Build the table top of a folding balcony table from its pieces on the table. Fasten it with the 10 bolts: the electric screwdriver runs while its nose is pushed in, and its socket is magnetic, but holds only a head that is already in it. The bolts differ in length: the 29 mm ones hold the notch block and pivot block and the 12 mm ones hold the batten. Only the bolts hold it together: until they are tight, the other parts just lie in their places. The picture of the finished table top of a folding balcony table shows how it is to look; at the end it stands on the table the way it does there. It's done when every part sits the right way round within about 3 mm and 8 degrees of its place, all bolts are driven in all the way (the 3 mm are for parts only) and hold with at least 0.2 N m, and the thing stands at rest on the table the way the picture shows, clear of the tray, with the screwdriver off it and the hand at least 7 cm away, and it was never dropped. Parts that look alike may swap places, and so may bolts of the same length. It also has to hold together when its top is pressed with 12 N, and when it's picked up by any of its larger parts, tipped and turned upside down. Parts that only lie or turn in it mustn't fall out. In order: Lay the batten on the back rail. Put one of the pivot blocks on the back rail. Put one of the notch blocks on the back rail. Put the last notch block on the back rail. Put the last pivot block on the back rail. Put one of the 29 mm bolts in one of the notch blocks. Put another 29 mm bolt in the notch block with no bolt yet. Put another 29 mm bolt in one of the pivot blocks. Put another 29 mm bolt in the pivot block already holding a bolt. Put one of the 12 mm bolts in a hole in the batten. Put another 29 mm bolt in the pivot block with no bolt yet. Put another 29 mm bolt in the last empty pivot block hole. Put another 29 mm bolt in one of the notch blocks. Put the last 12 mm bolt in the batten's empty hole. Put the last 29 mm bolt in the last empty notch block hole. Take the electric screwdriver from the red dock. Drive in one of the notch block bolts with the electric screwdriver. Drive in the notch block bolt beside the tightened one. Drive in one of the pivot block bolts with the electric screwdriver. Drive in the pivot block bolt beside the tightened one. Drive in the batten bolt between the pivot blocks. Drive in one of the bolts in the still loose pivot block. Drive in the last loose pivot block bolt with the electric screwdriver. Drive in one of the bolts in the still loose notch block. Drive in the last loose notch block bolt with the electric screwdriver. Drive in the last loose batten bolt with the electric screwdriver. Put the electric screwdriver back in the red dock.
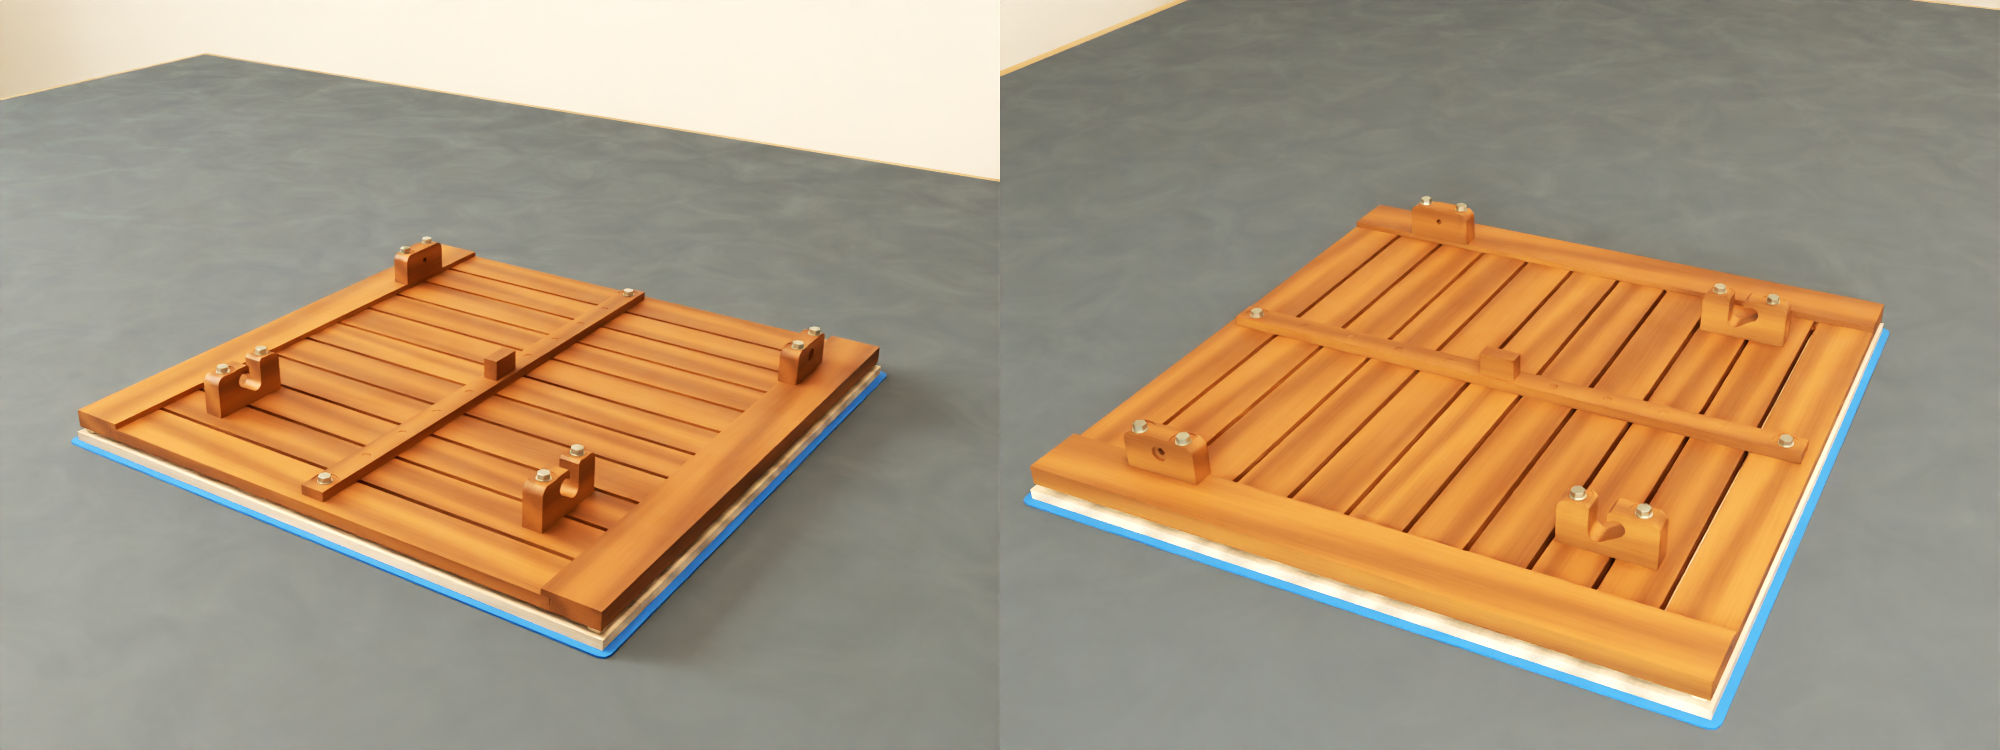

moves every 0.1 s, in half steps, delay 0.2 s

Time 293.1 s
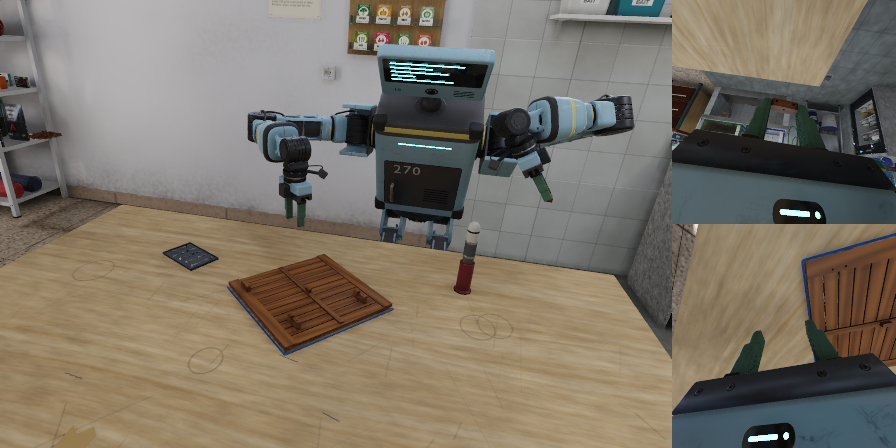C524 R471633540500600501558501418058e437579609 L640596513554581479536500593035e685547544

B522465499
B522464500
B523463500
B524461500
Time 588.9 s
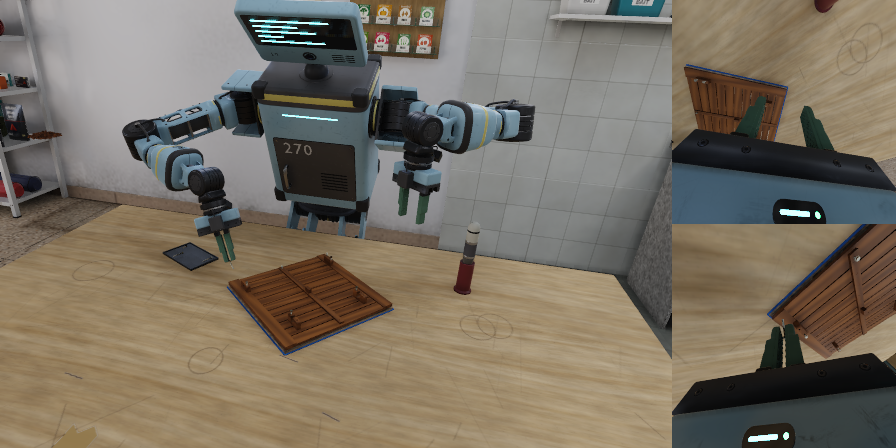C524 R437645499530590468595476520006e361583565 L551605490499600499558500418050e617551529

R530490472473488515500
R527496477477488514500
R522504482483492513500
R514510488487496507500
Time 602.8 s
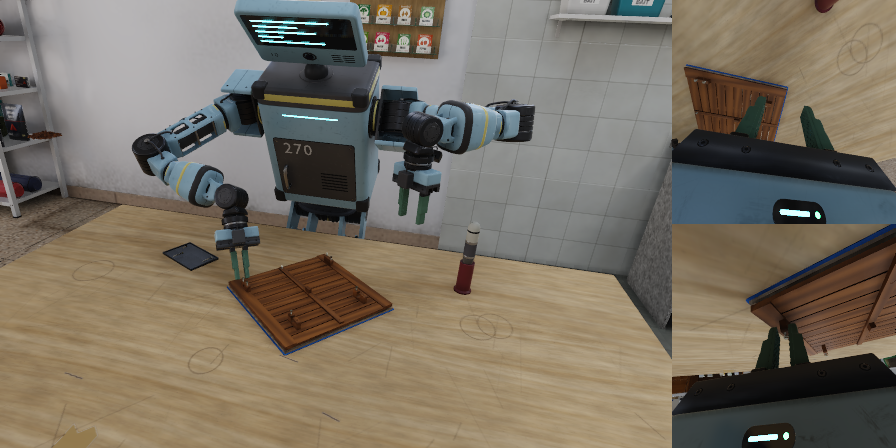C524 R445652491520582447593500536018e369591558 L551605490499600499558500418050e617551529

R498470507
R497480505
R499490502
hold
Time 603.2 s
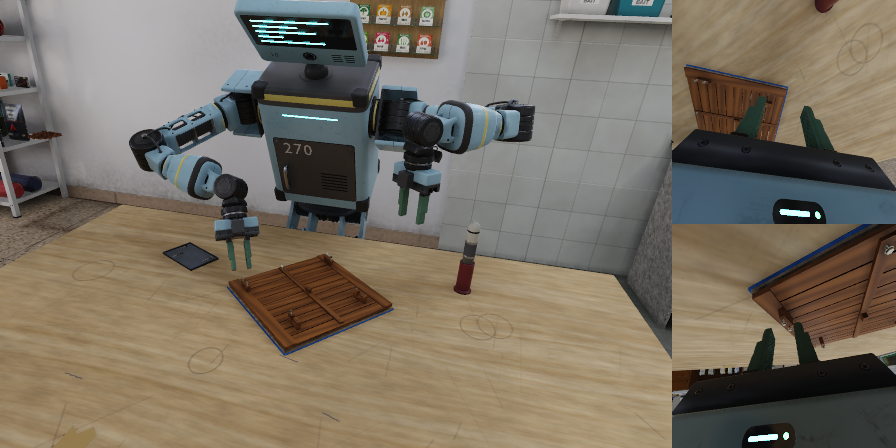C524 R445646493520582447593500535028e367588559 L551605490499600499558500418050e617551529

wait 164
R500498500
R500490498
R496480499500500502500
R472476505500504508500
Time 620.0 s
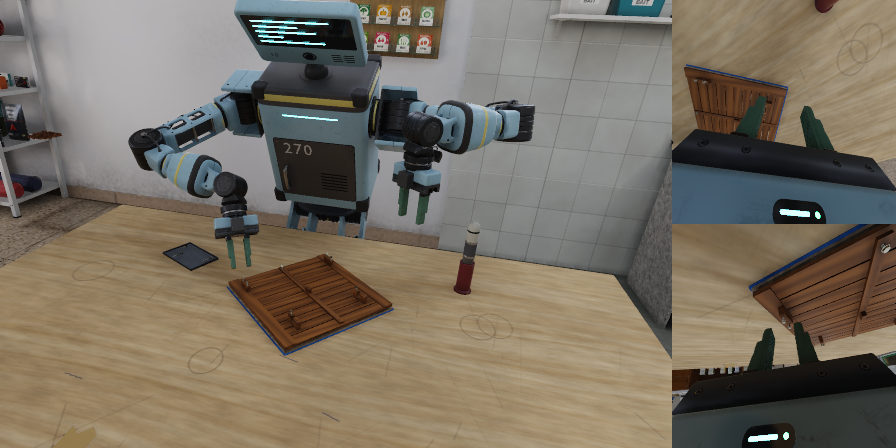C524 R445645493520582447593500536028e367587559 L551605490499600499558500418050e617551529

R445476512502510516500
R420480518506514523500
R406486520507516527500
R400490521507516527500
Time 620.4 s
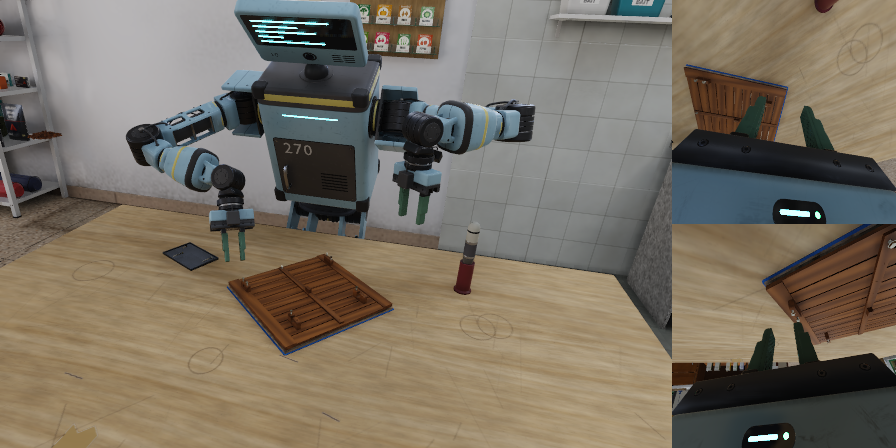C524 R437640494511584447595507531028e363582561 L551605490499600499558500418050e617551529

R399490523507516529500
R396486522507518529500
R398482520507518529500
R400482521507516529500
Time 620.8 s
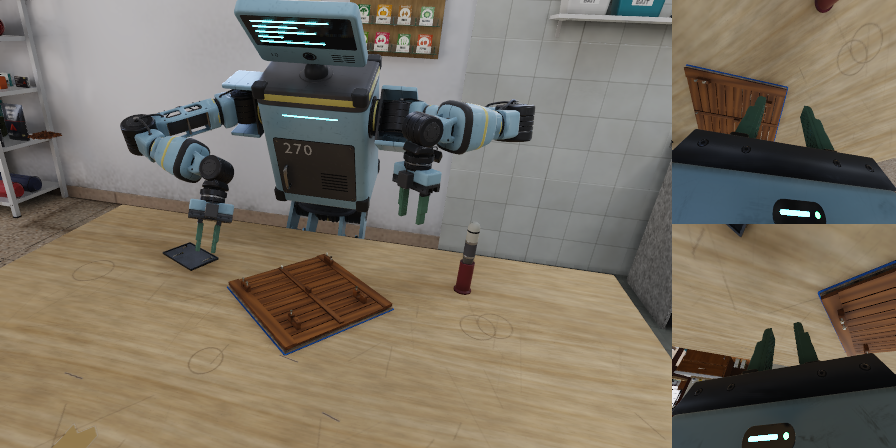C524 R417638499490587451595524522028e359578566 L551605490499600499558500418050e617551529

R403484522507516529500e482474525
R405486524507516527500
R409488523504516526500
R425492521505514521500
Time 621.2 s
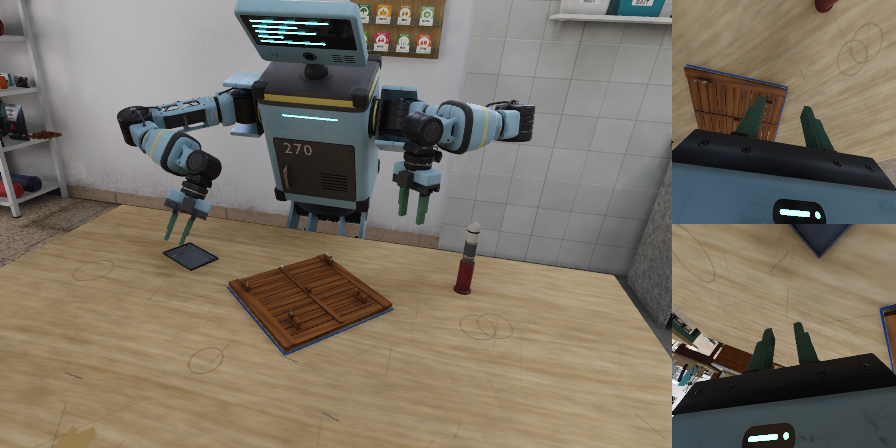C524 R395634503466584459590543512028e354573572 L551605490499600499558500418050e617551529

R442492515504510517500
R461494508503508512500
R477496506502504508500
R490498502
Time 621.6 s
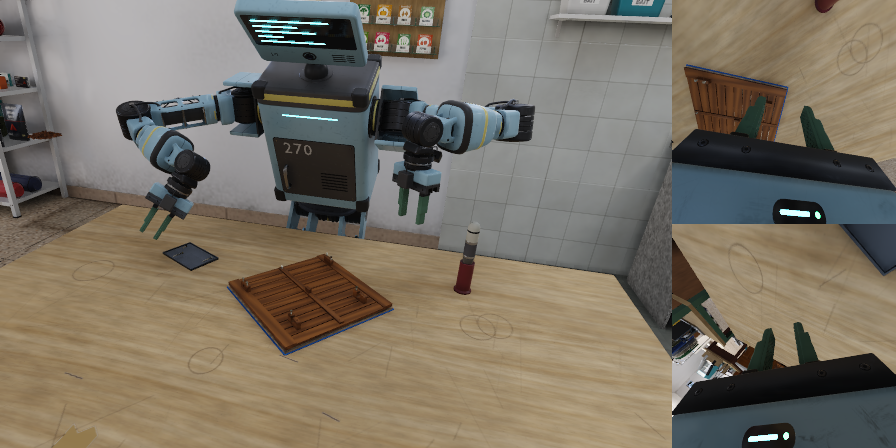C524 R378632508447578466582557505028e351571578 L551605490499600499558500418050e617551529

hold
R500500500
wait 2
B500498500
B499494500
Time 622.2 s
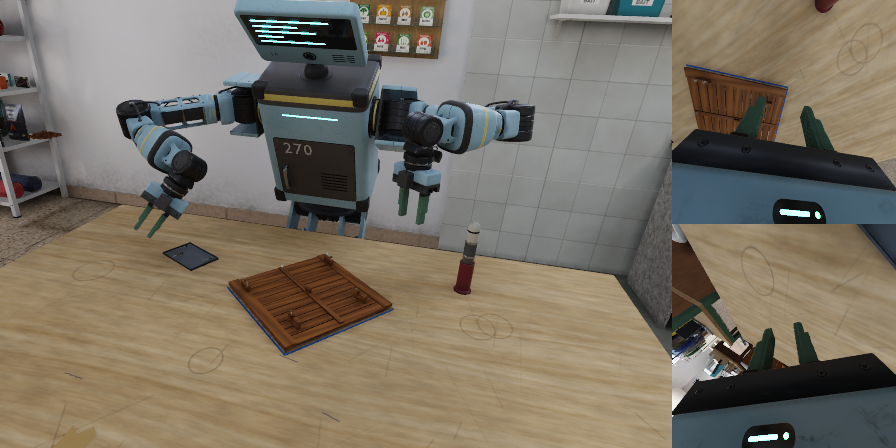C524 R376631508445577467581559504028e351570578 L551605490499600499558500418050e617551529

B497489500
B495484500
B494478501
B493474501
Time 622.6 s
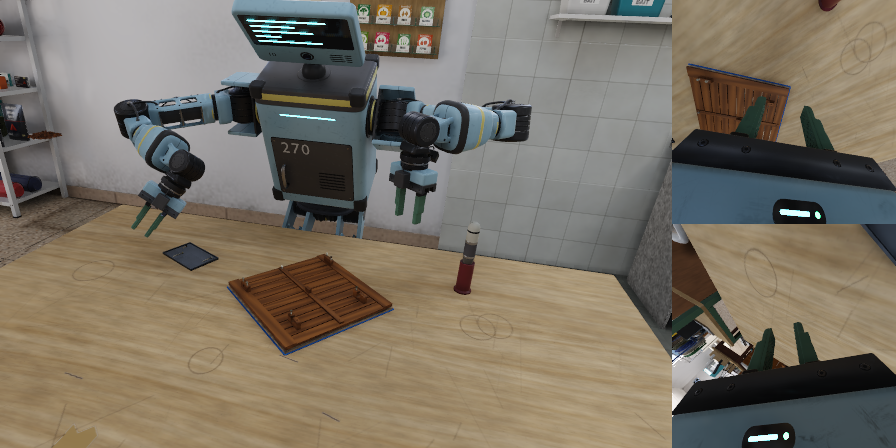C524 R372631510445577467581559504028e347570580 L547605492499600499558500418050e613551531

B492471500
B491468500
B491465501
B491464501
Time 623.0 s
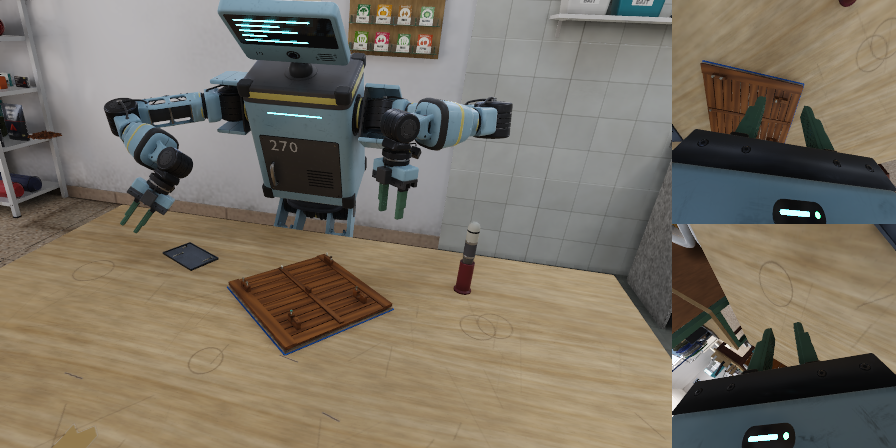C524 R361631517445577467581559504028e336570587 L536605499499600499558500418050e602551538

B491464501
B491465500
B491467500
B492469501
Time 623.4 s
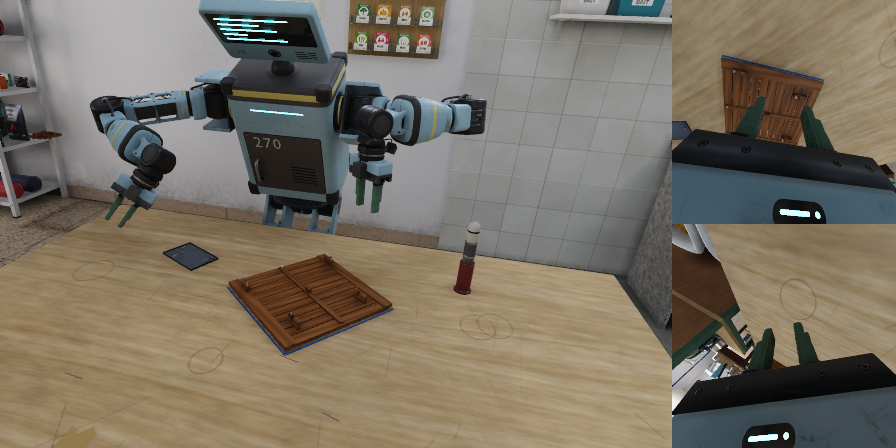C524 R346631524446577467581559505028e322570594 L522605507499600499558500419050e588551546

B493472501
B494476500
B495481500
B496486500
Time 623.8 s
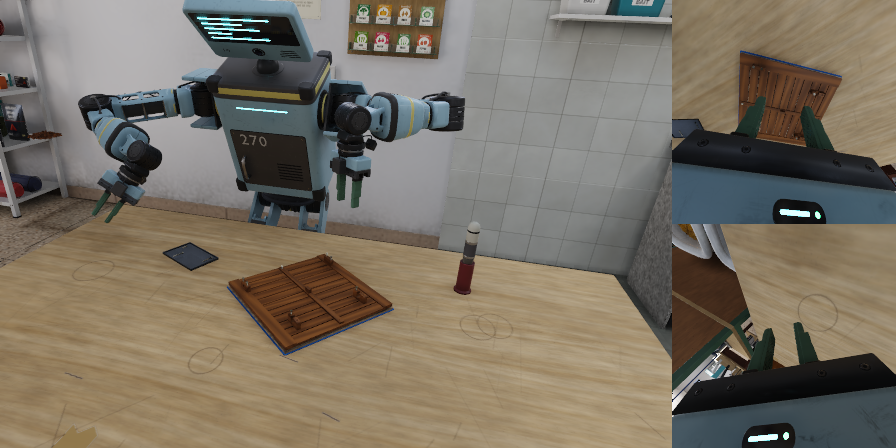C524 R335632530446577467581559505028e310570600 L510605513499600499558500419050e576551552

B497491500
hold
hold
hold
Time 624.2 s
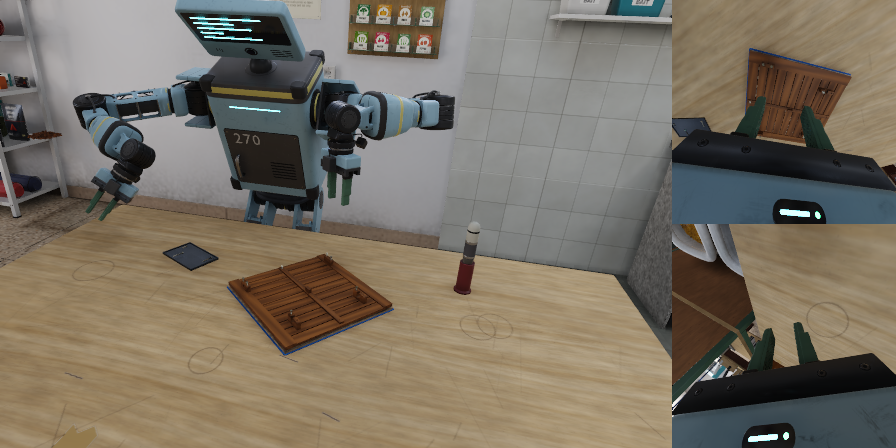C524 R331631533446577467581559505028e307570602 L506604515499600499558500419050e573551554

hold
hold
hold
hold
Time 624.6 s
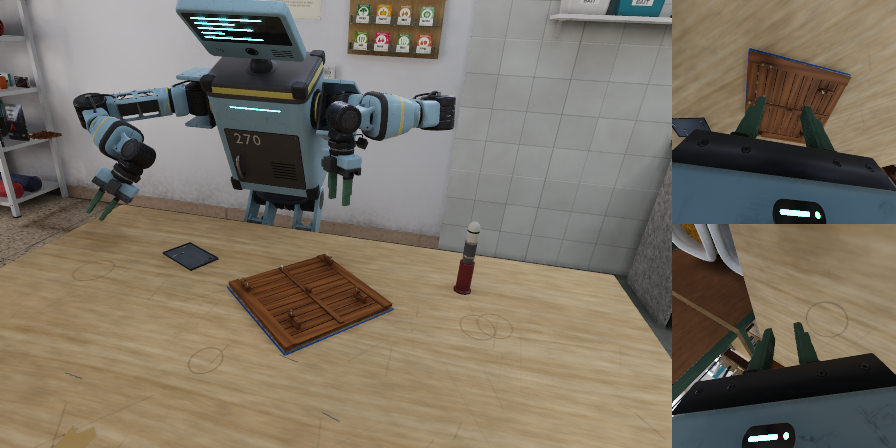C524 R331631532446577467581559505028e307570602 L507605515499600499558500419050e573551554

hold
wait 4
L496502501500498502500
L490504502503496505500
L481508505509494510500
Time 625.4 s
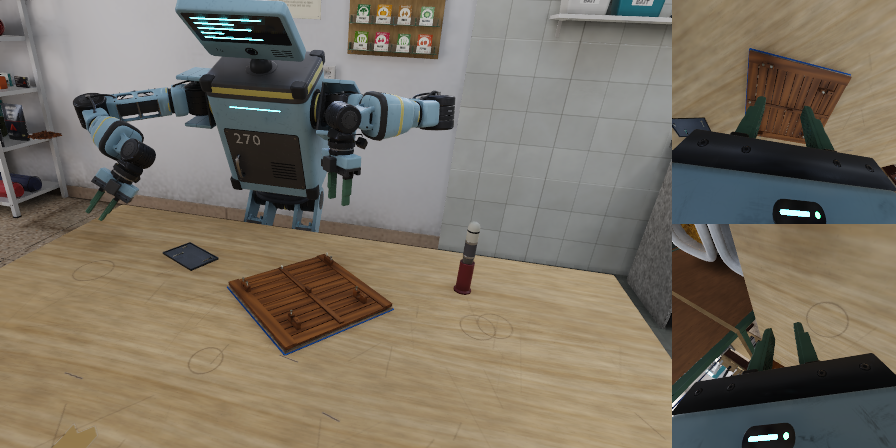C524 R331631532446577467581559505028e307570602 L506605515499600499559500419050e573551554

L469512508513488518500
L460514512514484523500
L454514515517484527500
L452512516519484528500
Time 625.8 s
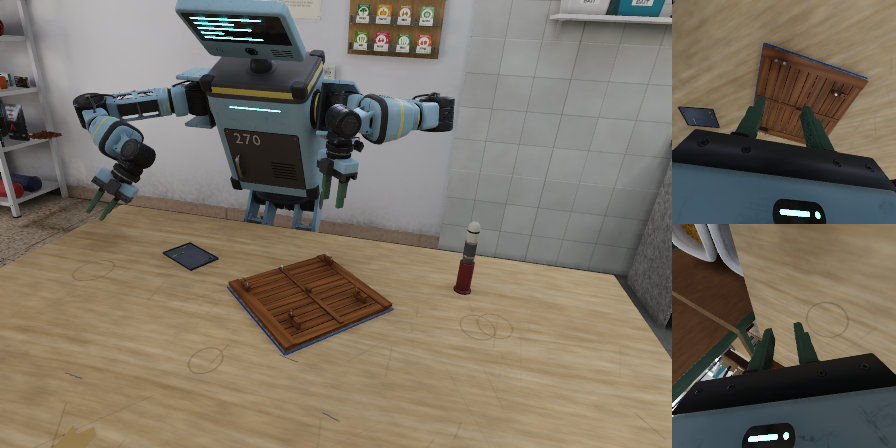C524 R331631532446577467581559505028e307570602 L500607517486599507564514425050e572552553

L450512516519482526500
L450514514518480524500
L451516512520480524500
L453516511522478521500e494508493
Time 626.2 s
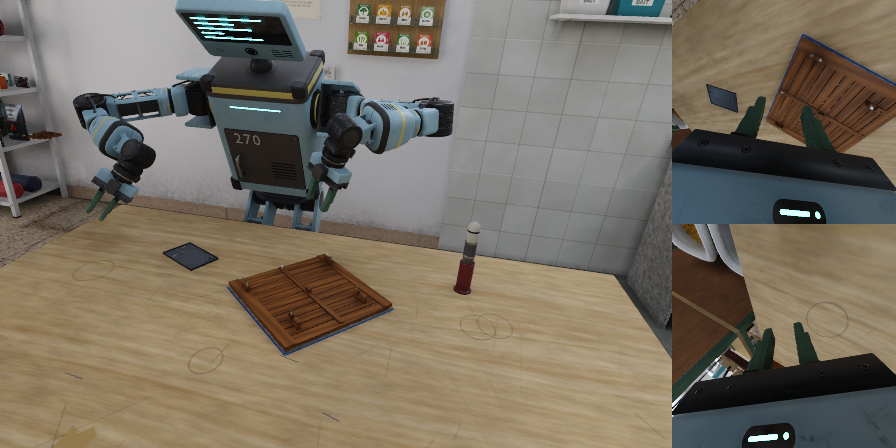C524 R331631532446577467581559505028e307570602 L489610520466592517569537437050e572555552

Re500500500 L455514511523478519500
L453512511523478519500e494510491
L454514515525478519500
L455506511523478517500
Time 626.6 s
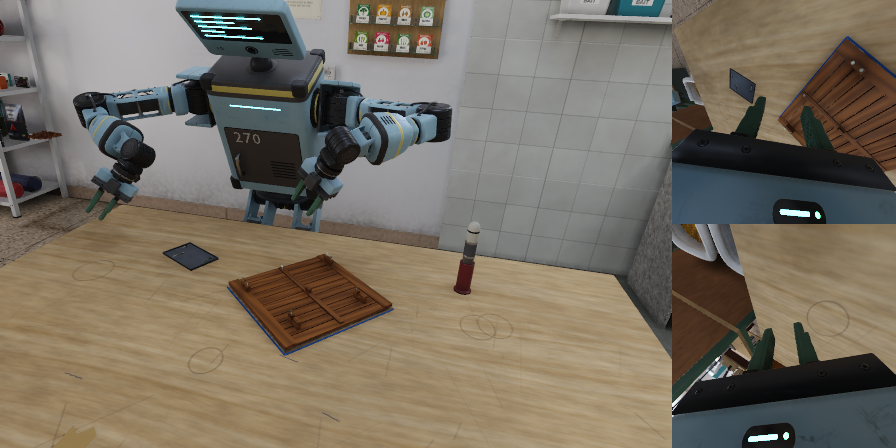C524 R331632533446577467581559505028e307570602 L480613522451584525570555455050e571557551

L455514511524476515500
L453512510524476513500
L454512513526476512500
L456512513526476512500e491512488
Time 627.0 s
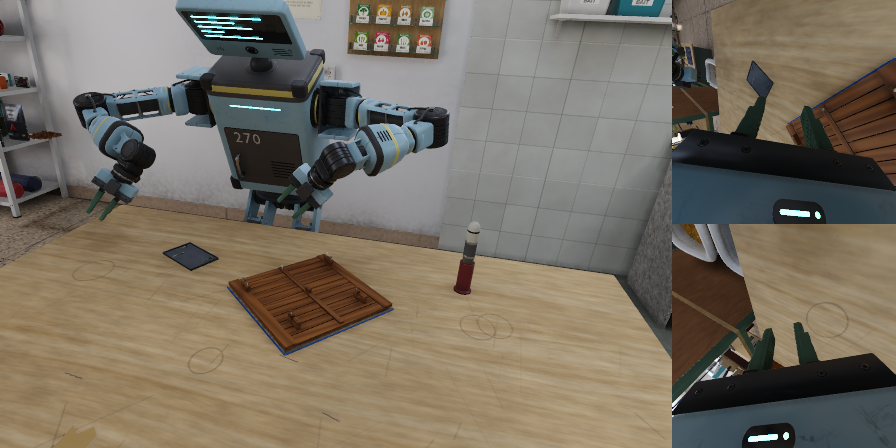C524 R331631532445577467581559505028e307570602 L469616525435570530568571481050e568561548

L456512513525476510500
L455512511525476508500
L455508509525476508500
L456512507525474508500
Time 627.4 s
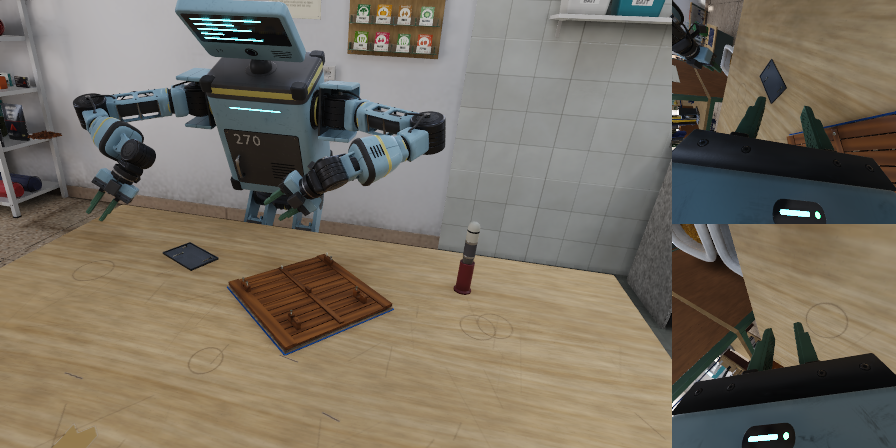C524 R331631532446577467581559505028e307571602 L459618528425559529564577508050e566564545

L456514507527474508500
L456516507526474506500
L458514504526474504500
L458512504526474504500e479510482
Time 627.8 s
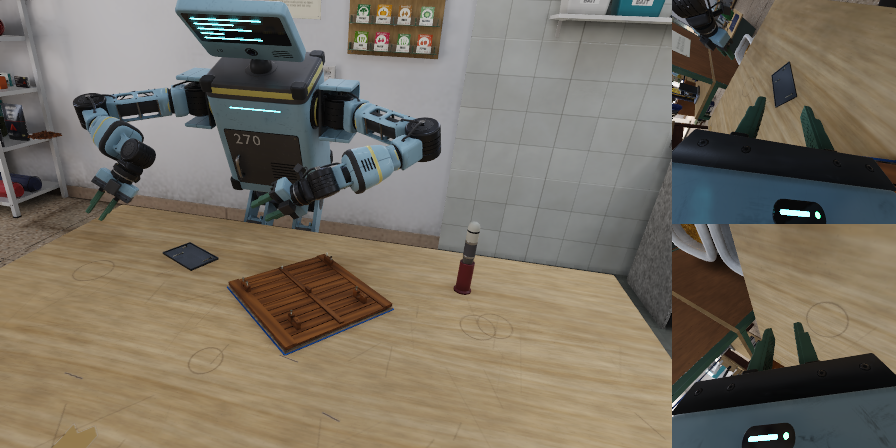C524 R331631532446577467581559505028e307571602 L450621529418550526556576532050e563568543

L456512505526474504500
L456512505526474504500
L458514504523474503500
L458514506525474502500
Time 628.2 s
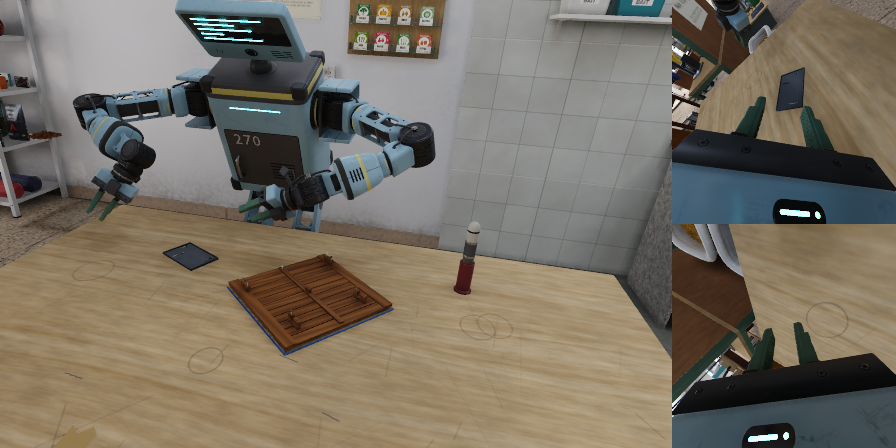C524 R331631532446577467581559505028e307571602 L440623530412544518546569557050e558571539

L456514507525474502500
L459516508525472500500
L459514508522472499500
L458514506522472499497
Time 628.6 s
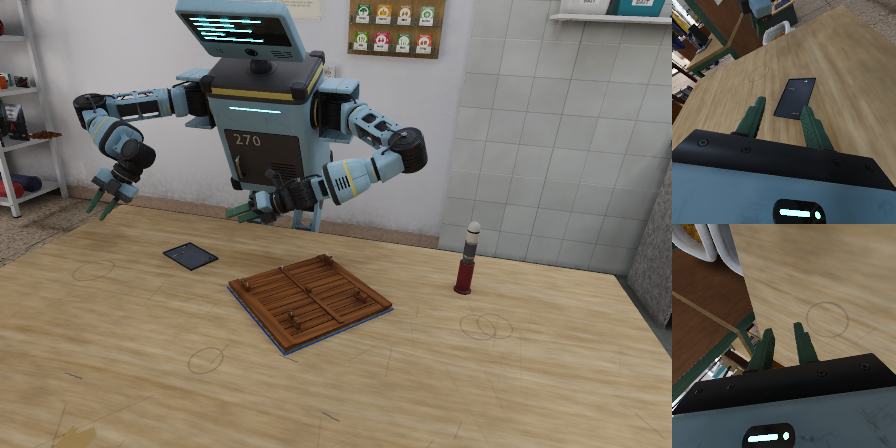C524 R331631532445577467581559505028e307571602 L431627531409540508531556577050e552574535

L460516504523472501500
L460518504524472498497
L460516506522470499500e451514483
L460516506520470497497
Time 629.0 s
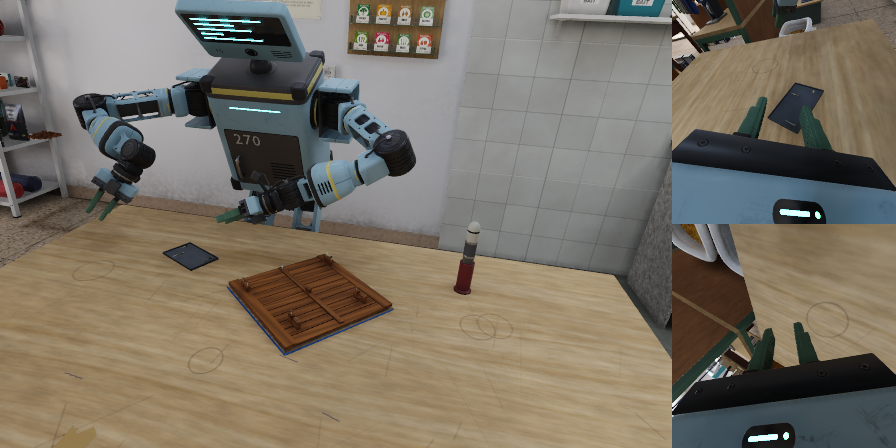C524 R331631532445577467581559505028e307571602 L421630532409540494511539592044e540575528

L462520505522470497500
L460522504522470497495
L458518504520470497500
L458520506517468496497
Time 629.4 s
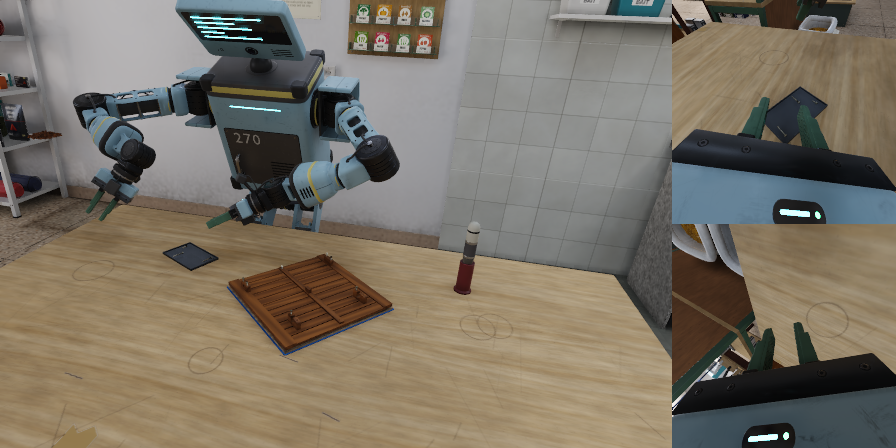C524 R331632532445577467581559505028e307570602 L413634533412544482493525597036e531578526

L460522506517468496500
L462518505517468496497
L464518505515466494500
L462518505513466495500
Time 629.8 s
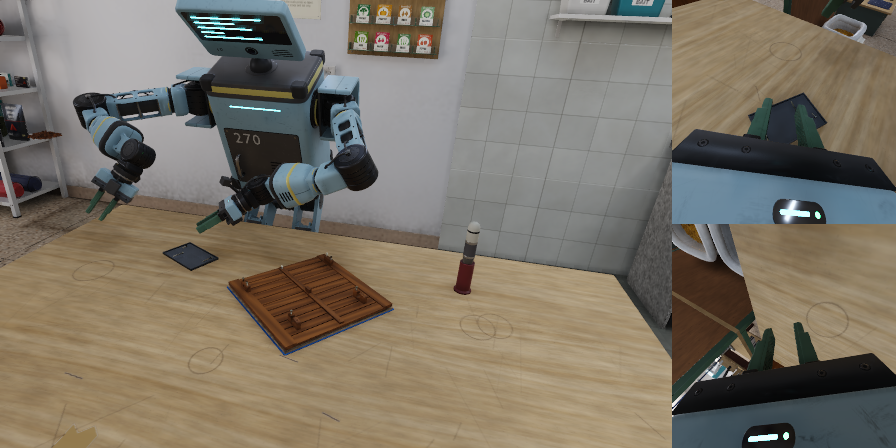C524 R331631532445577467581559505028e307570602 L403639534420550467468510594030e514586524

L460520506513466495500
L462520505513466493500
L464518505511468493500
L470518503509472496503
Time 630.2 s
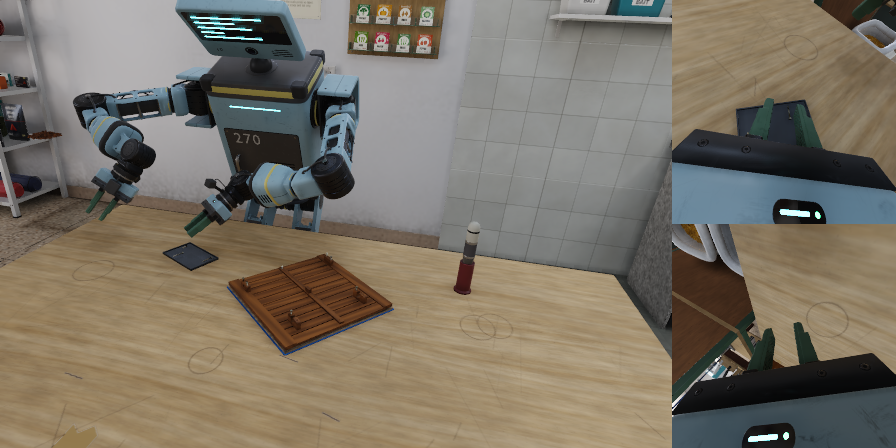C524 R331631532445577467581559505028e307570602 L395643535433558454445503583030e498593527

L478520503507476496500
L486522503505484497496
L492520502
L498514500500498500500
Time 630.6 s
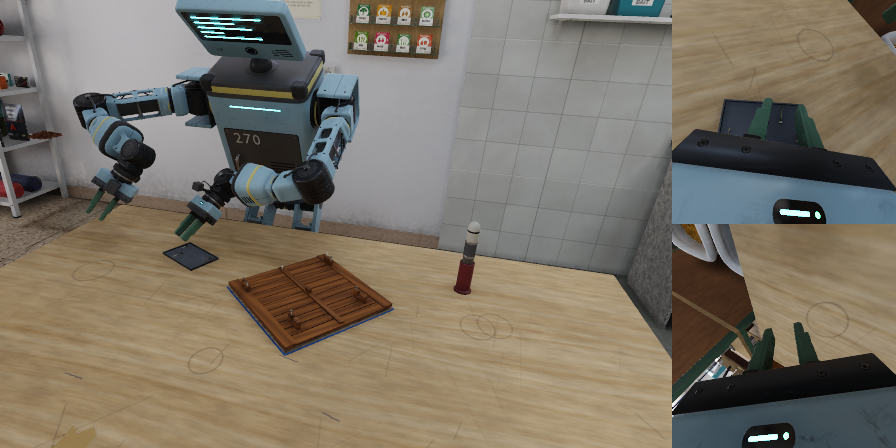C524 R331631532445577467581559505028e307570602 L389648536444563446431500572033e488598531

L500506500
hold
hold
hold
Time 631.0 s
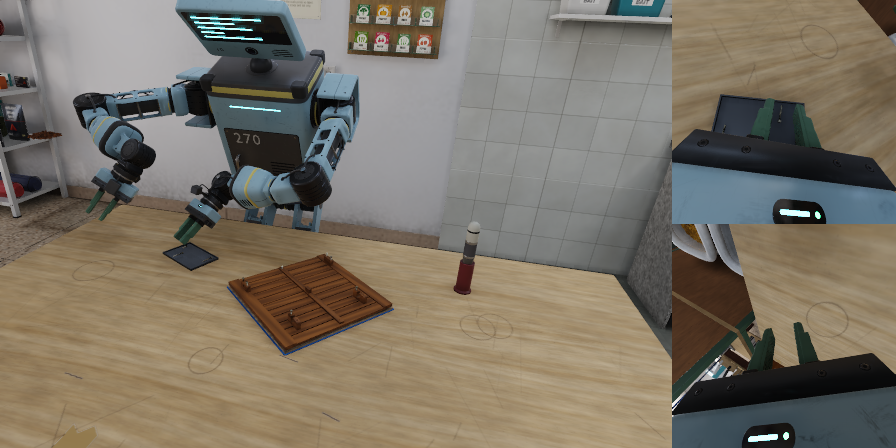C524 R331631532446577467581559505028e307570602 L389650536444563446430500572028e487599532

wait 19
L500500500500500500482
L500504502
L502508501
L503510503
L500510502
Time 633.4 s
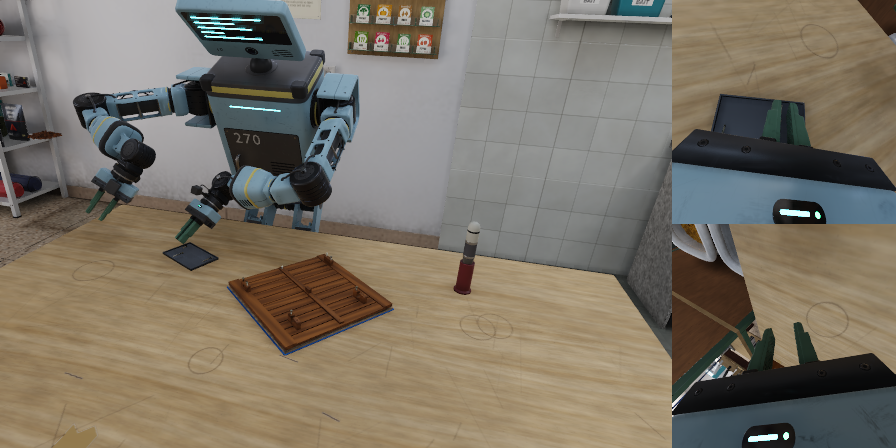C524 R331631532446577467581559505028e307570602 L389650536444563446430500572010e487600532

L500510502
L500510502
L500512502
L500512500
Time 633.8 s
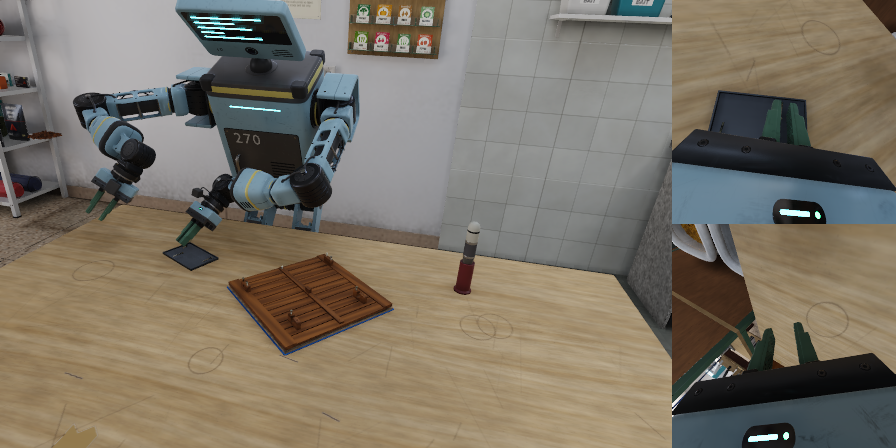C524 R331631532446577467581559505028e307570602 L390653536444563446430500572010e487601533

L498512500
L498512500
L499510502
L500510502
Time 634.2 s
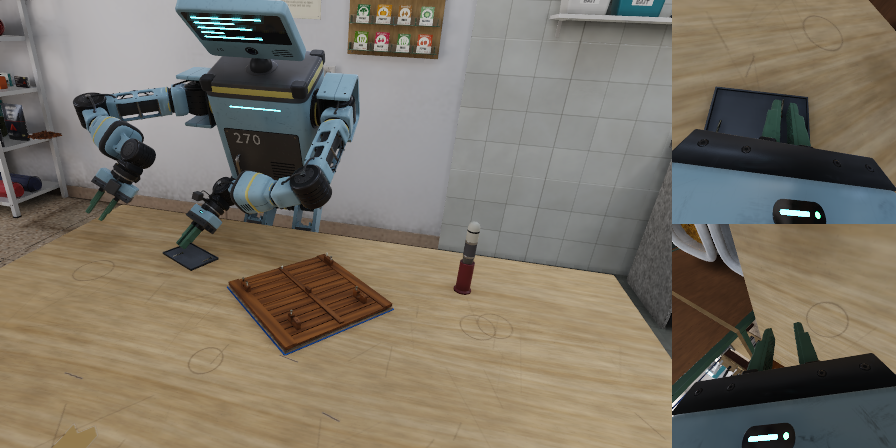C524 R331631532446577467581559505028e307570602 L389655537444563446430500572010e487602534

L500510502
L502510500
L502510500
L501508498
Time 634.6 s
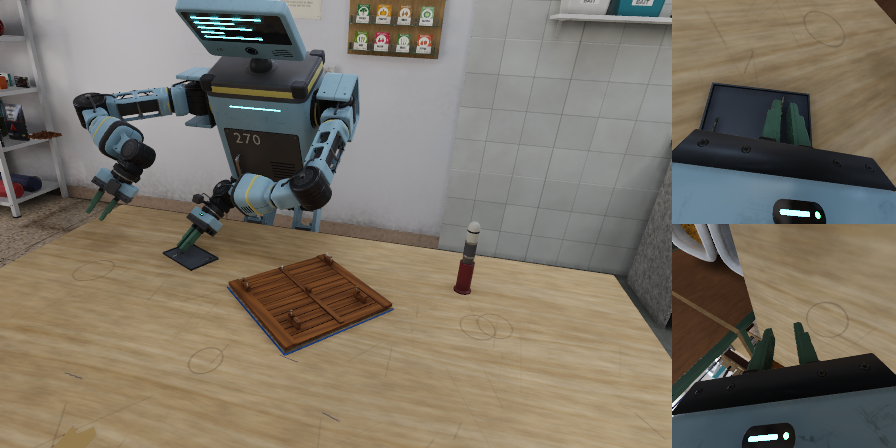C524 R331631532446577467581559505028e307570602 L389657537444563446430500572010e487604534

L501506498
L500506500
hold
L498502500
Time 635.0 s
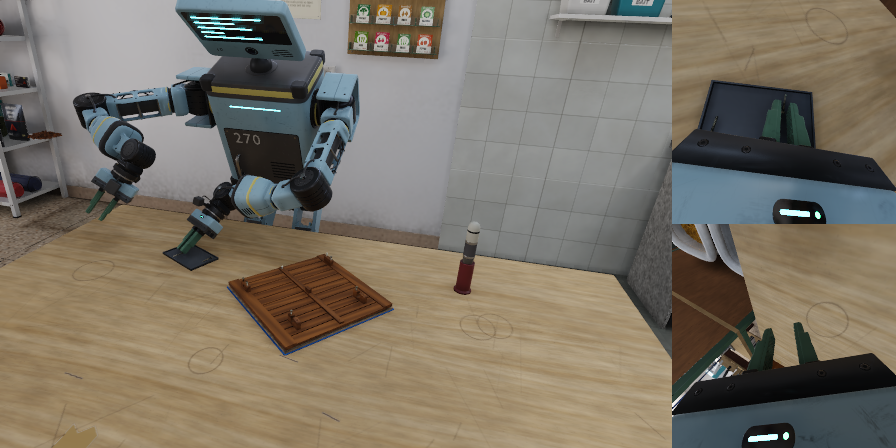C524 R331631532446577467581559505028e307570602 L390659537444563446430500572010e487604535

L500504500
hold
L500500500
hold
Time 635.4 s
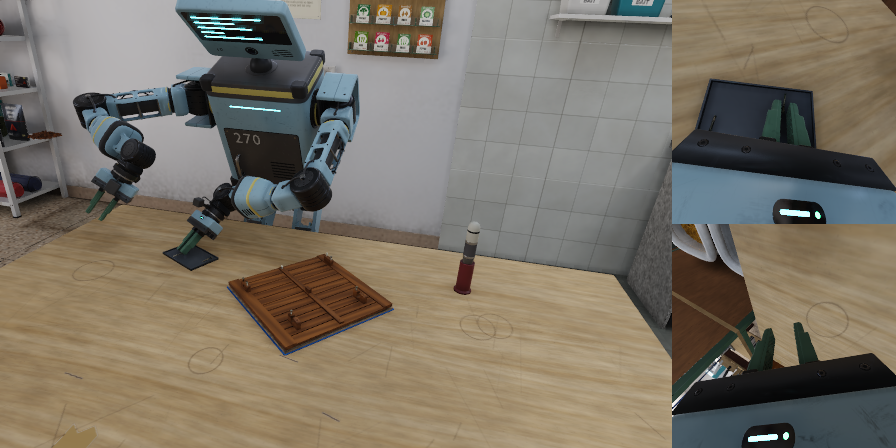C524 R331631532446577467581559505028e307570602 L390660537444563446430500572010e487605535

L500500500
hold
hold
hold
hold
L500500500500500500490
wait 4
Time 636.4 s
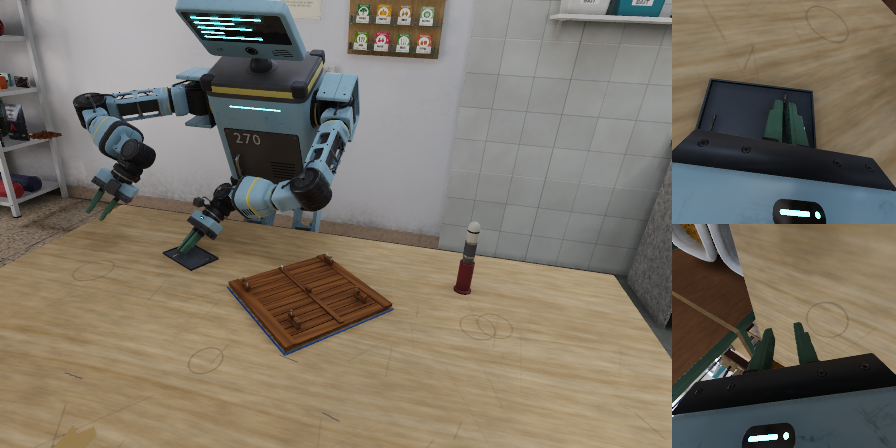C524 R331631532446577467581559505028e307570602 L390660537444563446430500572006e487605535

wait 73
L500492500
L500478502
L514472497505496503500
L535476483515490509500
L552484475522484513500
L559490471524482515500
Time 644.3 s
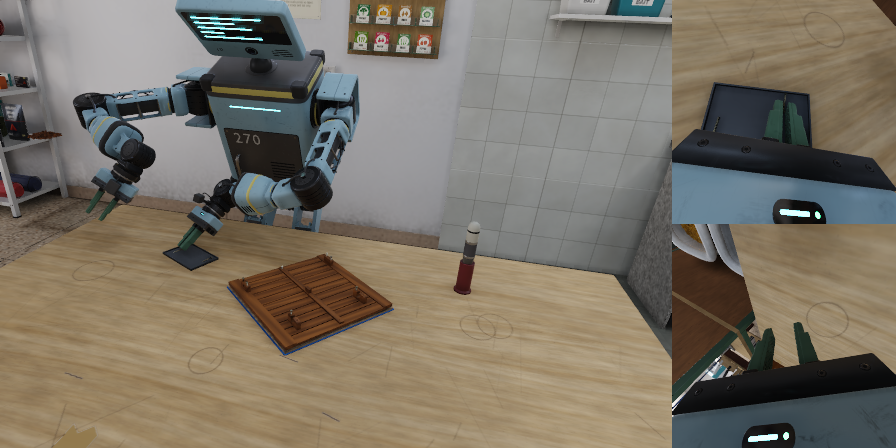C524 R331631533446577467581559505028e307570602 L392655536444564447429497570006e492603533

L561494471525480517500
L561494471525480517500
L563494472527480516500
L563496472527480516500
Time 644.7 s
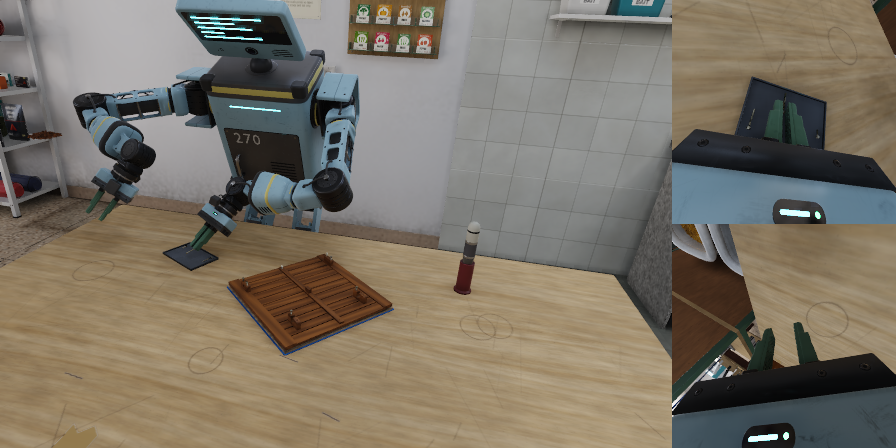C524 R331631532446577467581559505028e307570602 L405653530444566451421476557006e509603531

L563496472526480514500
L565498472526480514500
L565496472526480514500
L565496472526480514500
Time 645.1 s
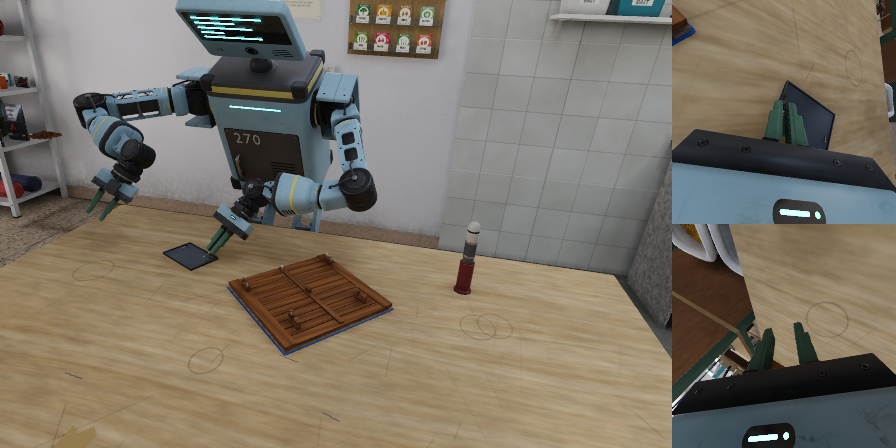C524 R331631532446577467581559505028e307570602 L419652524443569456418457538006e527602534

L565494472526478512500
L563492472526478512500
L564492474526478512500
L566494474526478512500e561466520
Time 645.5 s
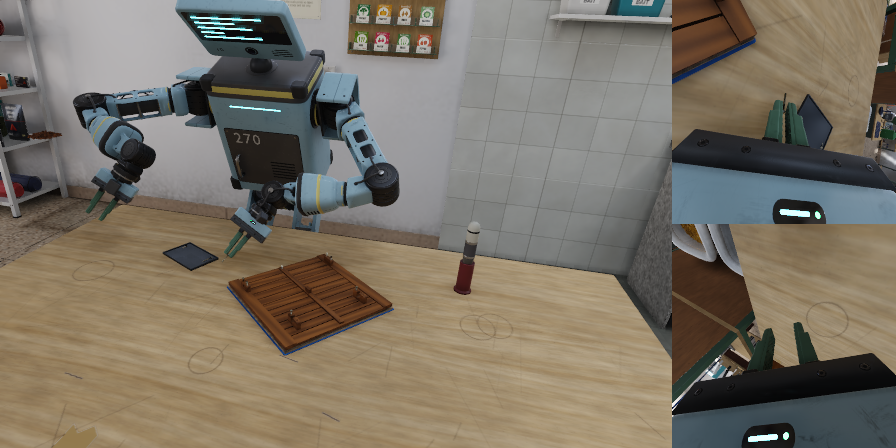C524 R331631532446577467581559505028e307570602 L434651518443572461419443515006e542597538

L568494473526478512500
L566492474525478510500
L566494474527478510500
L566494474527478510500
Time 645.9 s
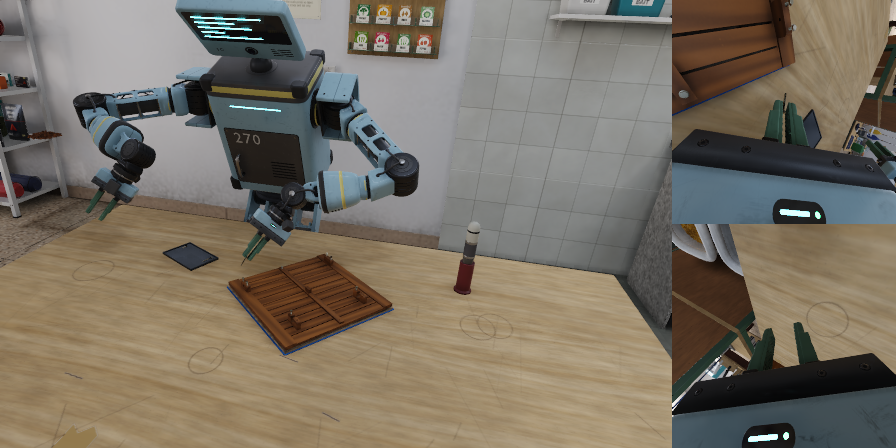C524 R331631532446577467581559505028e307570602 L448649512442574465424435490006e555590543

L565492472527478510500
L563490470527478510500
L562492468527478508500
L563494470527478508500
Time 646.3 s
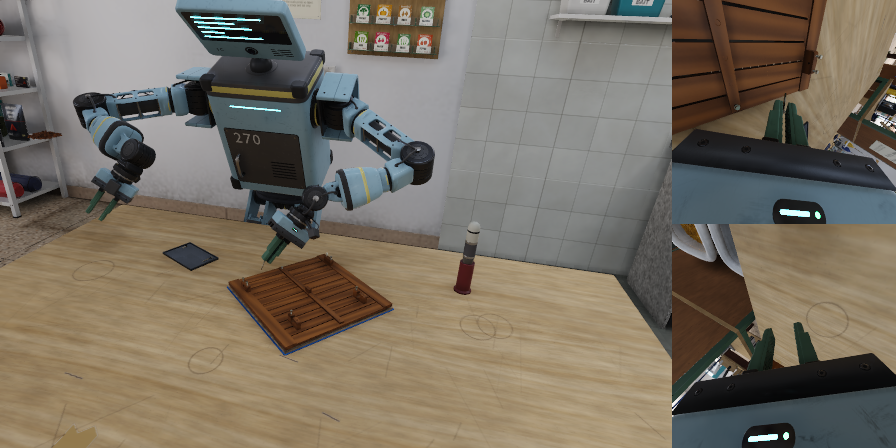C524 R331631532446577467581559505028e307570602 L462648506442576471433435464006e564583548

L565496472527476508500
L565498472527476508500
L563496472526476506500
L564494474526476506500
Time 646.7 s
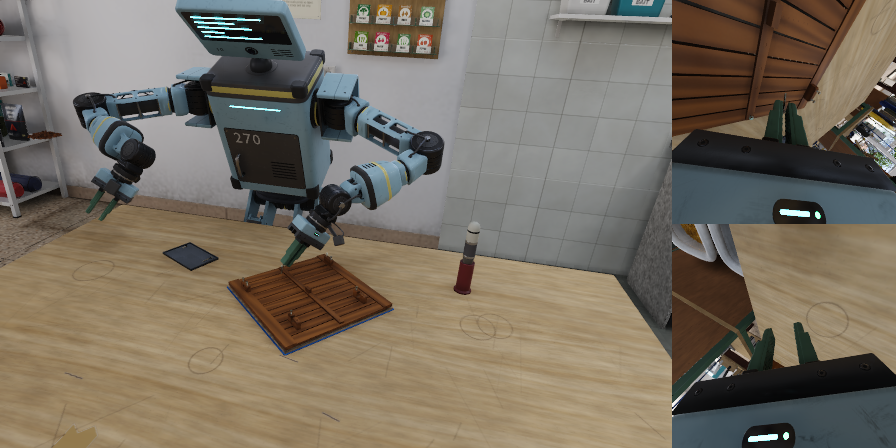C524 R331631532446577467581559505028e307570602 L477647500442577476446441440006e570578552

L564494476526476506500
L566496474526476506500
L563496470526476504500
L562492468526476504500e504488501
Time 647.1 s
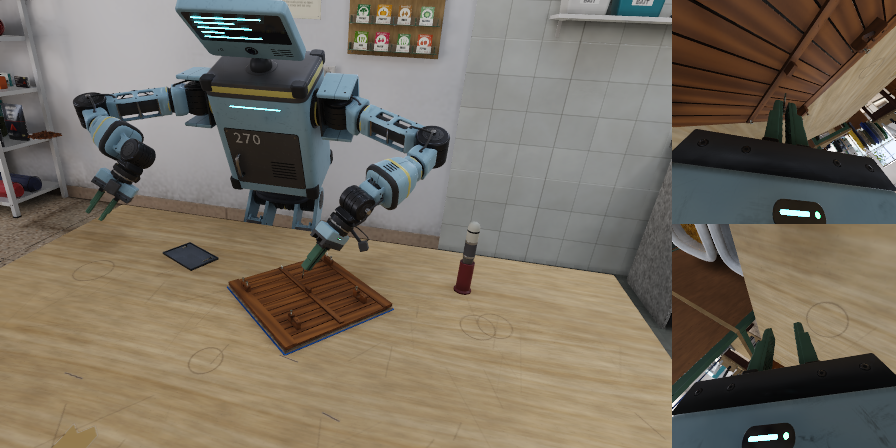C524 R331631532446577467581559505028e307570602 L491646494442579481461452421006e573575556

L563492470526476504500
L563492470526476504500
L564494474526476504500
L564498474527476502500
